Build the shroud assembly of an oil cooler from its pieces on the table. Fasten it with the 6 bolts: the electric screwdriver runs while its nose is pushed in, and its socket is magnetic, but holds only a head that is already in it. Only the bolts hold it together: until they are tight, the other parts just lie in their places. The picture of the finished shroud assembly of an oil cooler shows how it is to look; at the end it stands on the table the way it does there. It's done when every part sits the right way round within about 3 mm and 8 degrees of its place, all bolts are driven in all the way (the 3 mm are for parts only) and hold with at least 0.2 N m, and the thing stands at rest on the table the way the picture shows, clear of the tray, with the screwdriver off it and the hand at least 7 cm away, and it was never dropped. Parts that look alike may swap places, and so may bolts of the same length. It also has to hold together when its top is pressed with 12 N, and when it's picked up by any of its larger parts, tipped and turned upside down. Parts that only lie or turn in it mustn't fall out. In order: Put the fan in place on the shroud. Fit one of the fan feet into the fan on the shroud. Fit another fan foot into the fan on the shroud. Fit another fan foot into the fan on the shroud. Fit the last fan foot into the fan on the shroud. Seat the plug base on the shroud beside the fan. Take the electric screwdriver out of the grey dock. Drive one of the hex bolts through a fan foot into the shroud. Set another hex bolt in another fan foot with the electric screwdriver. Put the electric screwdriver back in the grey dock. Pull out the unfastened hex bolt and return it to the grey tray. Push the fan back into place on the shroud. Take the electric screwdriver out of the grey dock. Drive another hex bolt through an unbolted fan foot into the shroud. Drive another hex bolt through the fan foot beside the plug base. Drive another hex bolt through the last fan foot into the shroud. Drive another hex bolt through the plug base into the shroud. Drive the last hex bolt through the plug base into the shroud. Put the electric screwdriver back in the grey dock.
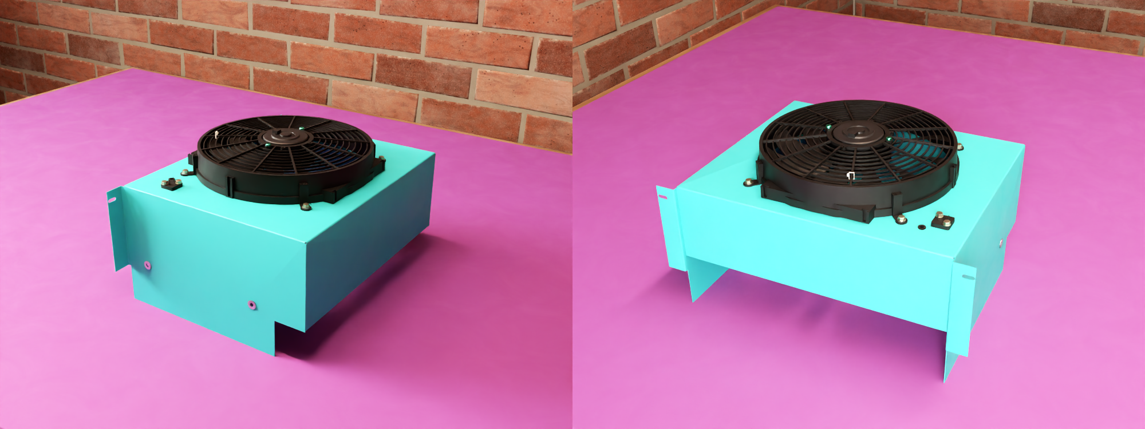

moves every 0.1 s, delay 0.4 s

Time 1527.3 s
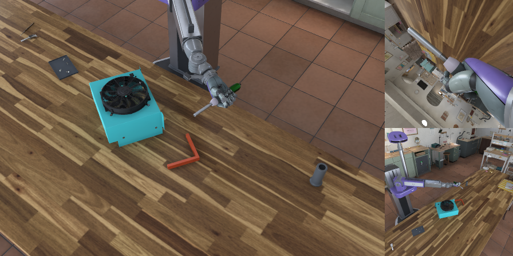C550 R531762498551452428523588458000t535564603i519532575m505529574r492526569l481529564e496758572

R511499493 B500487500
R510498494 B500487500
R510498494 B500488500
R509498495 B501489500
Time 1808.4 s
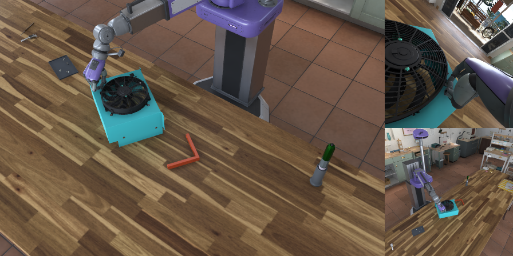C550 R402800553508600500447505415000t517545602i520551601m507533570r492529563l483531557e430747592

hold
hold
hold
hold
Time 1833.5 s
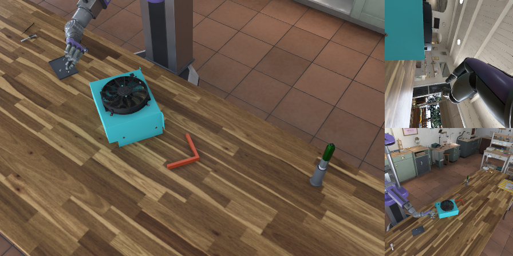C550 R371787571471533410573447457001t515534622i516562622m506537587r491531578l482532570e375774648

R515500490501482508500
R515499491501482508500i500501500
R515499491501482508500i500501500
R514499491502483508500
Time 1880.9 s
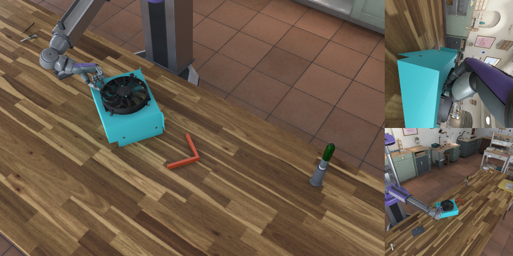C550 R403798554558558443571498570000t515537622i516559622m506536587r491531578l482533570e364762585

hold
Rt505502499
hold
hold
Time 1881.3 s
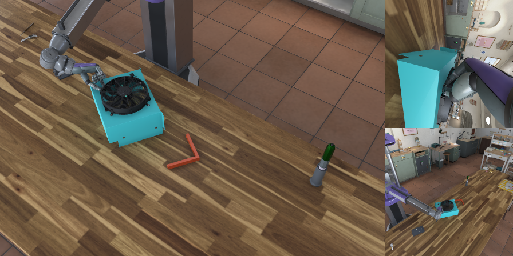C550 R403798554558558443571498570000t515536622i516559622m506536587r491531578l482533570e365762585

hold
Rt505502500
hold
hold
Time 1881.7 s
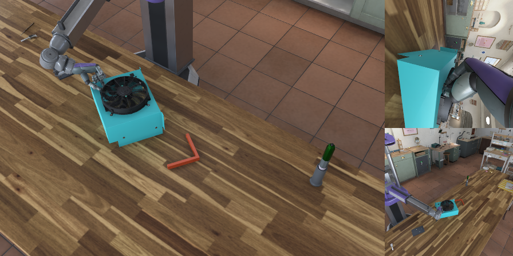C550 R403798554558558443571498570000t515536621i516559622m506536587r491531578l482533570e365762585

hold
hold
hold
hold
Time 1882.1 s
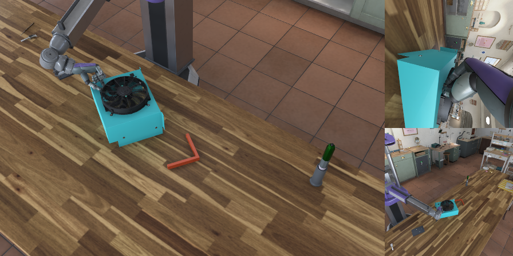C550 R403798554558558443571498570000t515536622i516559622m506536587r491531578l482533570e365762585

hold
Rt505502500
hold
hold
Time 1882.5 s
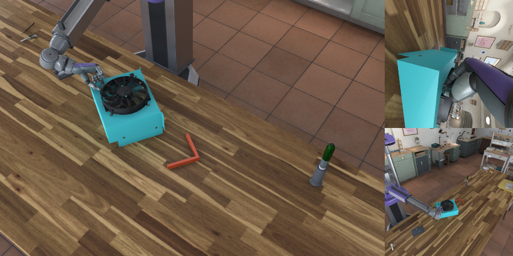C550 R403798554558558443571498570000t515537622i516559622m506536587r491531578l482533570e365762585

hold
hold
Rt501504500i500497499
Rt501505500i501496499
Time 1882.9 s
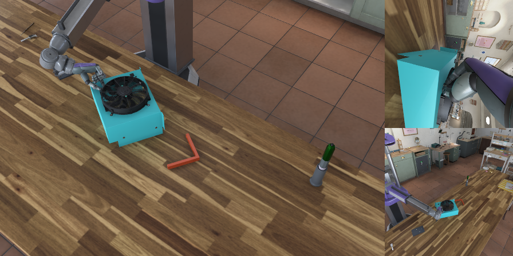C550 R403798554558558443571498570000t515537622i516559622m506536587r491531578l482533570e364762585

Rt500506500
R500500501t501504498i500501500
Rt503512495i501494498m500499497r500499498l500499498
Rt504519491i502485495m500498496r500499496l501499496
Rt504521490i503482494m500498496r500499496
Rm500498496r500499496l502499496
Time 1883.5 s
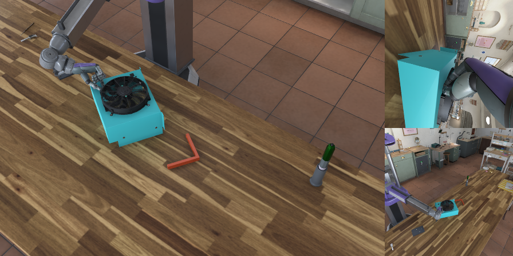C550 R402798554558558443571498570000t514538623i517557621m506537587r491531578l482533570e364762585

Rt504521491m500498496r500499496l501499496
Rt502519493m501498496r500499496l501499496
Rt501513496i499496498m501498496r500499496l501499496
Rt501508498i498501500m500498496r500499496l500500498
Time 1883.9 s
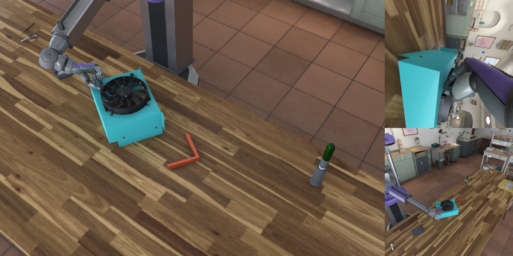C550 R402798554558558443571498570000t515541621i519549619m506536585r491530574l483531566e364762585

Rr500500498l500501501
Rm500498496r500501500l500501503
Rr500501501l500501503
Rl500500503
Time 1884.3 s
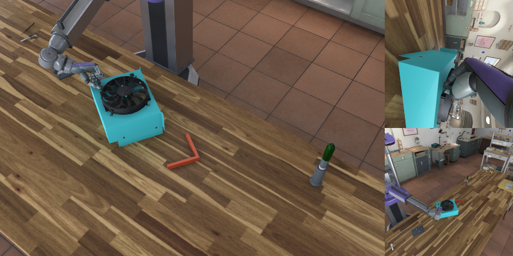C550 R402798554558559443571498570000t515541622i518549619m506536583r492529569l484530561e364762585

Rr500500501
hold
hold
hold
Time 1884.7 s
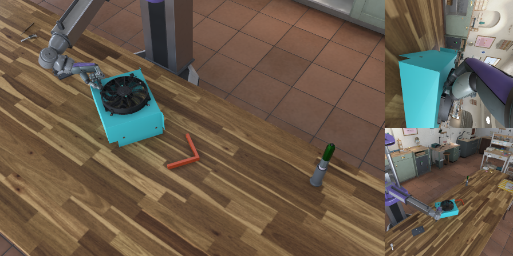C550 R402798554558559443571498570000t515541622i518550619m506535582r492530571l483531563e364762585

hold
hold
hold
hold
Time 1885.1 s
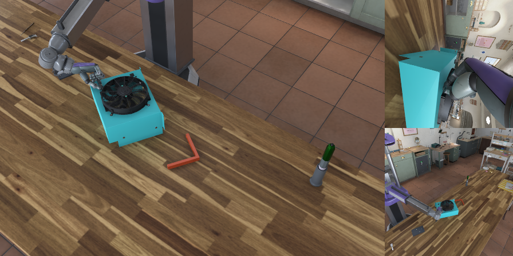C550 R402798554558559443571498570000t515541622i518550619m506535582r492530572l483531564e364762585

hold
hold
hold
hold
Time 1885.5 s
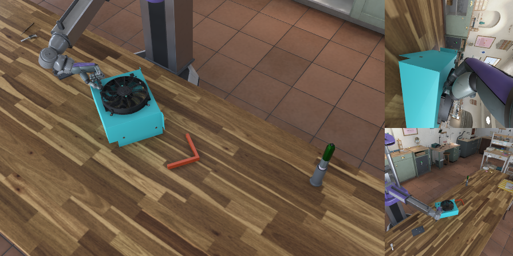C550 R402798554558559443571498570000t515541622i518550619m506535582r492530572l483531564e364762585

hold
hold
hold
hold
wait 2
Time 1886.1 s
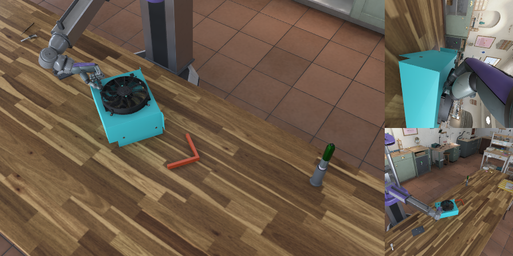C550 R402798554558559443571498570000t515541622i518550619m506535582r492530572l483531564e364762585

hold
hold
hold
hold
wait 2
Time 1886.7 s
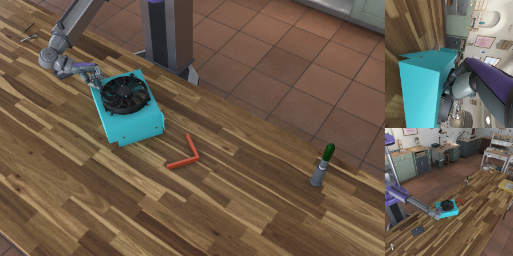C550 R402798554558559443571498570000t515541622i518550619m506535582r492530572l483531564e364762585

hold
hold
hold
hold
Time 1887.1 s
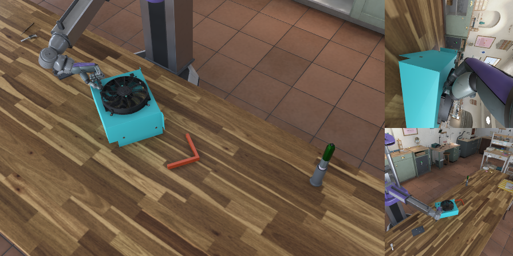C550 R402798554558559443571498570000t515541622i518550619m506535582r492530572l483531564e364762585

hold
hold
hold
hold
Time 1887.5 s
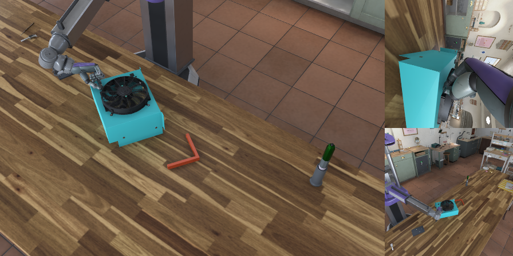C550 R402798554558559443571498570000t515541622i518550619m506535582r492530572l483531564e364762585

Rm500499498
Rt500504499m500499499
R503499499t500499500m501500500
Ri500501500m501500500
Rm500500499
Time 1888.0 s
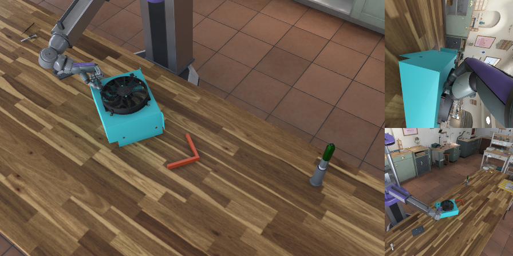C550 R402798554558559443571498570000t515541622i518550619m506535582r492530572l483531564e364762585

R502499499t500500499i500502501m499500500
Rt500499499i500503501
Rt500495499i499508502r500500501l500500501
Rt499493500i497514503m500500503r500501503l500500503
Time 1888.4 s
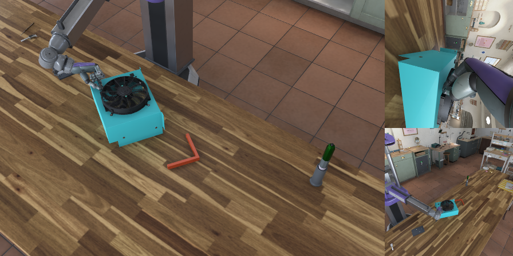C550 R402798554558559443571498570000t515539622i518549619m507536582r492530572l483531564e364762585

Rt500495500i497515503m500501504
Rt500499500r500501503
Rt501502500i500499500r500501503l500501502
Rm500500501l499502504
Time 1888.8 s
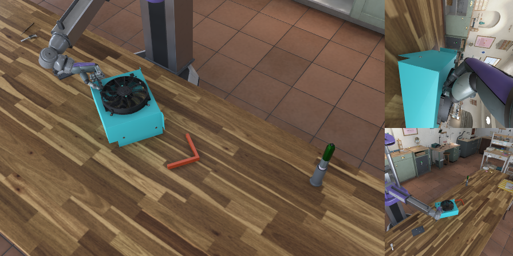C550 R402798554558559443571498570000t515535621i517557621m506535583r492530573l483531565e364762585

Ri500497499
Rt500502501i500498500
hold
hold
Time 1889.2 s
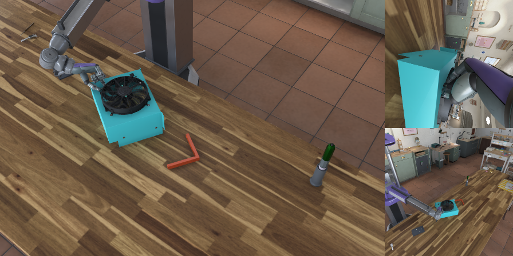C550 R402798554558559443571498570000t515534622i516562622m506536586r492531577l483532569e364762585

hold
hold
Rt501501499
Rt501500499
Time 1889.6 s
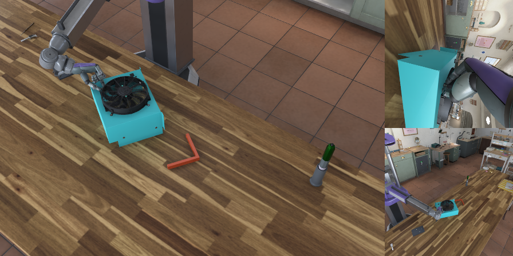C550 R402798554558559443571498570000t514536623i516560622m506536586r492532578l482533570e364762585

hold
hold
hold
hold
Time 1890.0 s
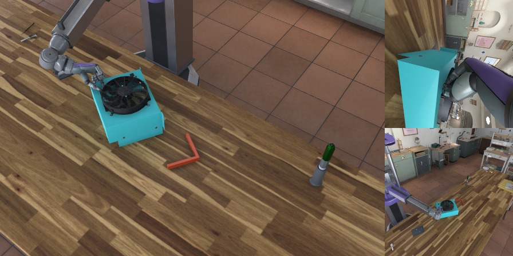C550 R402798554558559443571498570000t515536622i516560622m506536586r492531578l482533571e364762585

hold
hold
hold
hold
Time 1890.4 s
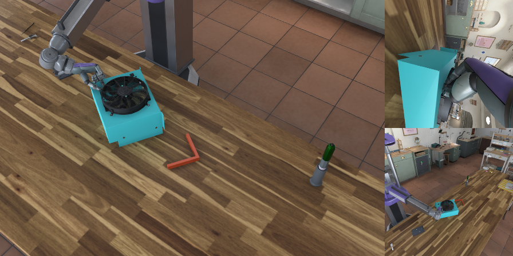C550 R402798554558559443571498570000t515536622i516560622m506536586r492531578l482533571e364762585

hold
hold
hold
hold
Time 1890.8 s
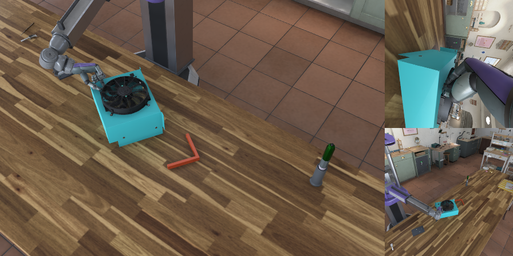C550 R402798554558559443571498570000t515536622i516560622m506536586r492531578l482533571e364762585

hold
hold
hold
hold
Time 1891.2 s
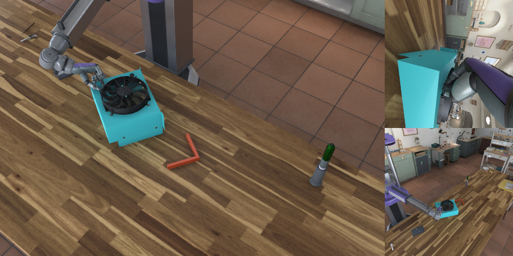C550 R402798554558559443571498570000t515536622i516560622m506536586r492531578l482533571e364762585

hold
hold
hold
hold
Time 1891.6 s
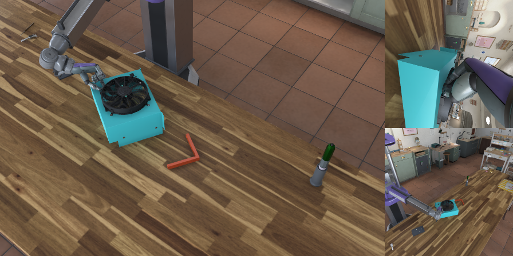C550 R402798554558559443571498570000t515536622i516560622m506536586r492531578l482533571e364762585

hold
Rt500499501
hold
hold
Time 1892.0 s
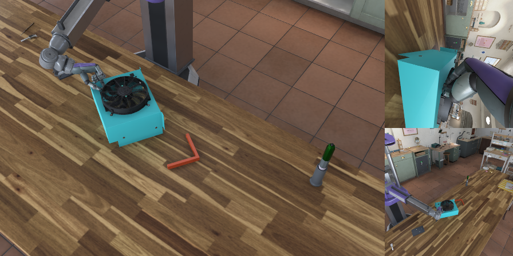C550 R402798554558559443571498570000t515536622i516560622m506536586r492531578l482533571e364762585

hold
hold
hold
hold
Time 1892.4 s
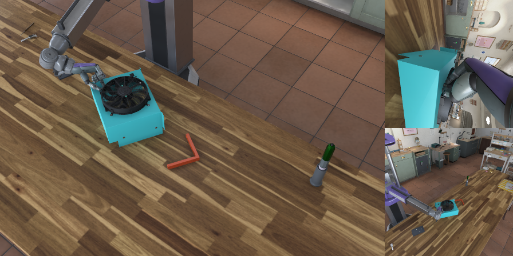C550 R402798554558559443571498570000t515536622i516560622m506536586r492531578l482533571e364762585

hold
Rt501500500
hold
hold
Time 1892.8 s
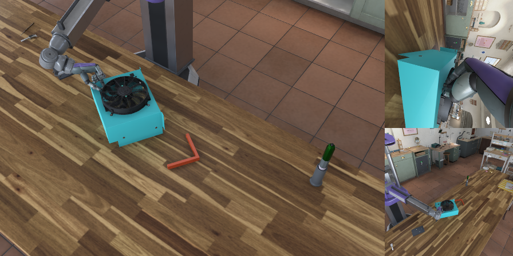C550 R402798554558559443571498570000t515535622i516560622m506536586r492531578l482533571e364762585

hold
hold
Rt501500499
hold
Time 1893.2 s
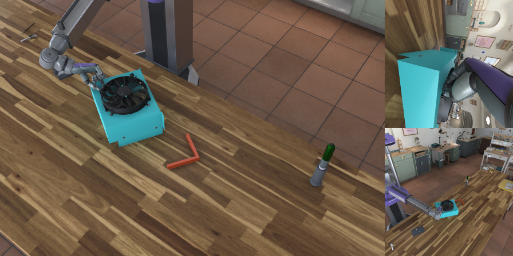C550 R402798554558559443571498570000t515536622i516560622m506536586r492531578l482533571e364762585

hold
hold
hold
hold
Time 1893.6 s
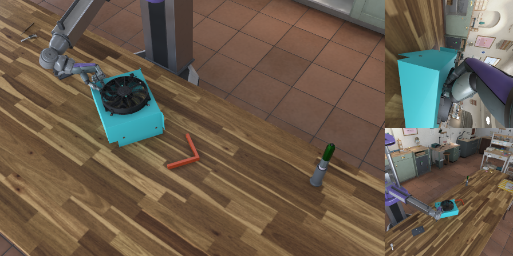C550 R402798554558559443571498570000t515536622i516560622m506536586r492531578l482533571e364762585

Rt501500501
hold
hold
hold
